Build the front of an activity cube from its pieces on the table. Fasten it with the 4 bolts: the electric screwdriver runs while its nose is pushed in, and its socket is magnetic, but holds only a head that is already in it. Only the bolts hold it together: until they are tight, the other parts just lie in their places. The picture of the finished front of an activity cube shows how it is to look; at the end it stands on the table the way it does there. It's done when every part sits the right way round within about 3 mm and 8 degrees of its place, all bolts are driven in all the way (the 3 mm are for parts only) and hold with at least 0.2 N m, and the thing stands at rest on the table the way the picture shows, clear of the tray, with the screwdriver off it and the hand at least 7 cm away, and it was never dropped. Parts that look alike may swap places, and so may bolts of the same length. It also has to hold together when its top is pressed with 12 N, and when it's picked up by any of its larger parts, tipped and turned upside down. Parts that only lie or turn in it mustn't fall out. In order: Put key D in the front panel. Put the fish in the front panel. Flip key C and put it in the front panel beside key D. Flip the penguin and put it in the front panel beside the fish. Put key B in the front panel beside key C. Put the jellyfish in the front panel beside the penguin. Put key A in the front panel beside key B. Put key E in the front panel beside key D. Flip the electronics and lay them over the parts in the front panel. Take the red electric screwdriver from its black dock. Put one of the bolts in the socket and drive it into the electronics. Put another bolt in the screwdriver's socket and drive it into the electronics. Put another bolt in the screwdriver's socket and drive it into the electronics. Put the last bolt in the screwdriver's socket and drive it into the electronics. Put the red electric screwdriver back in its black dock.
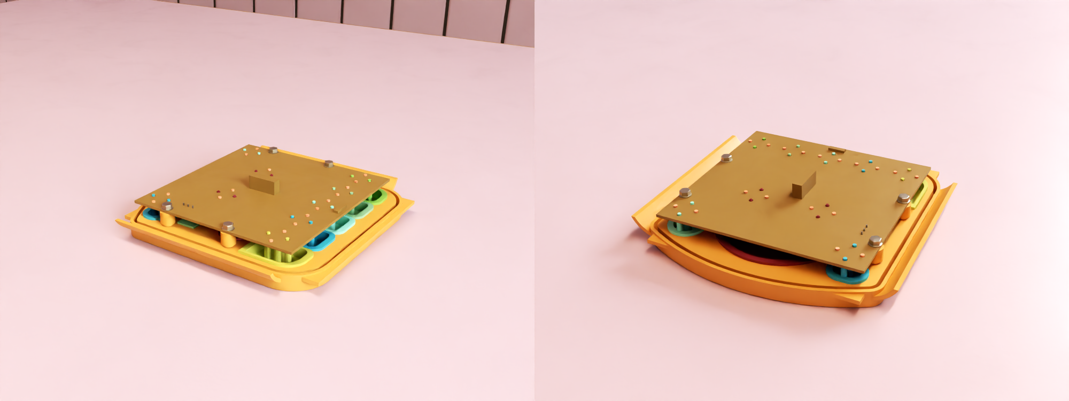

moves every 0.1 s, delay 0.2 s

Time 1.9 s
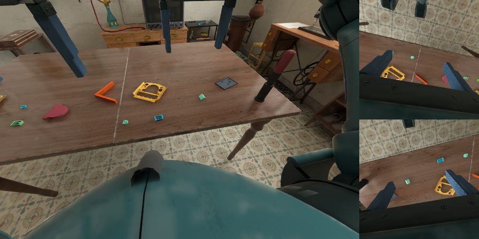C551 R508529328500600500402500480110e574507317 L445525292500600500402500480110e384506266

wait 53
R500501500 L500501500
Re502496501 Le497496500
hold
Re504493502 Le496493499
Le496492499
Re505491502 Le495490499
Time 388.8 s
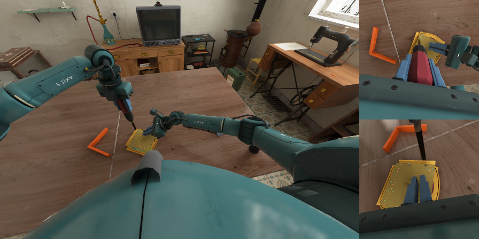C551 R451636338418557498498500600006e562585307 L440594342500600500599500485034e393548284

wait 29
R503498500
R509494500
R518491501501499499500
R528490504501499496500
R538491506502498494500
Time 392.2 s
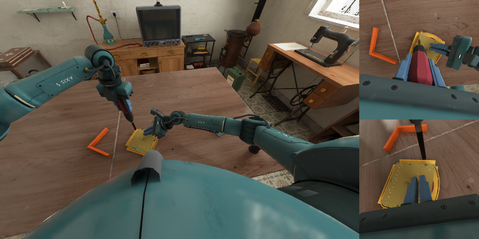C551 R453635338418557498498500600006e564585307 L440595342500600500599500485034e393549284

R545494508504496491500
R550497510504495488500
R551498511504495487500
R552499512504495487500
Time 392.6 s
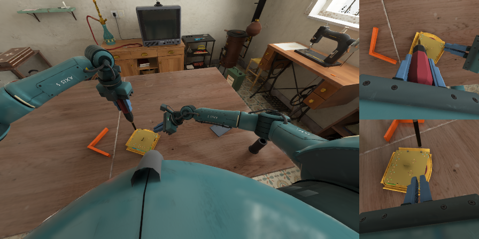C551 R469632340423564498494497600006e577579309 L440595342500600500599500485034e393549284

R552499512504495487500
R553499511504495487500
R552499511505495487500
R552499511504495487500e520480497
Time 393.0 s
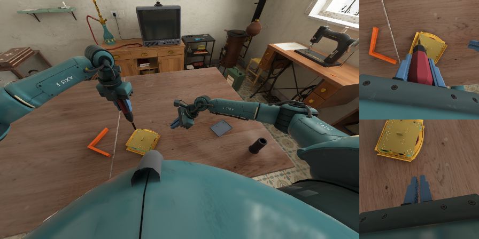C551 R492631345437578497486492599006e589570309 L440595342500600500599500485034e393549284

R552499510503494487500
R553499510503494486500
R554500511503494486500
R553502511502494487500
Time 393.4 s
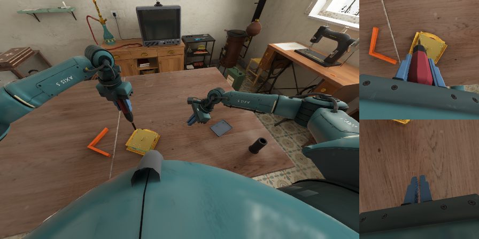C551 R515630350454589498476490597006e598562307 L440594342500600500599500485034e393548284

R553502512502494487500
R553501511502494487500
R553499511502494487500
R549499511501494487500
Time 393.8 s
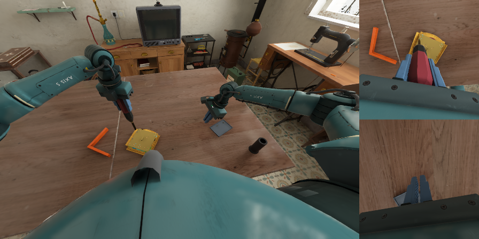C551 R538631355473596498466492594006e604557304 L440594342500600500599500485034e393548284

R545500510501495488500
R538501509502496490500
R529502506501497493500
R519505504501498495500
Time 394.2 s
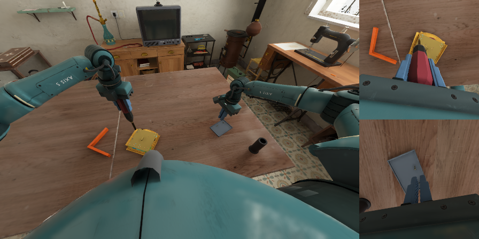C551 R560631360491600499457497590006e607553302 L440594342500600500599500485034e393548284

R510509503501498497500
R504509501
hold
R500501500
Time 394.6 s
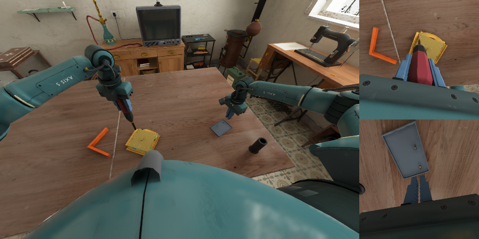C551 R570633362499600500453499588006e608553301 L440594342500600500599500485034e393548284

hold
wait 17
R499502499
R497506498e497499503
R495511497499499499500
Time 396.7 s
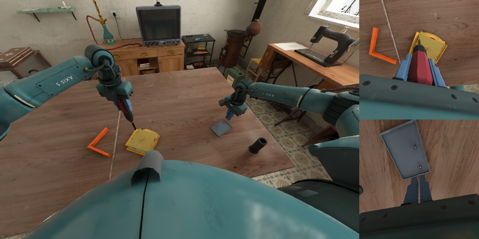C551 R570634362499600500453499588006e608554301 L440594342500600500599500485034e393548284

R494513497
R495513497
R498511498
R500507499
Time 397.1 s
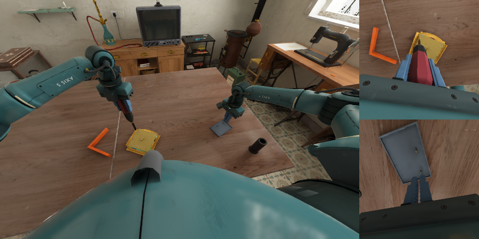C551 R568639361500600499452501588006e606555303 L440595342500600500599500485034e393549284

hold
hold
hold
hold
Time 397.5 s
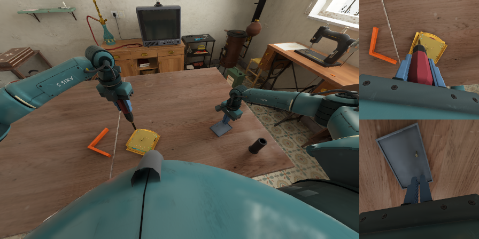C551 R567642360500600500452501588006e605557303 L440595342500600500599500485034e393549284

R500500500
R500501500
R500502500
R500503500
R500503499
R500502499
R500502500
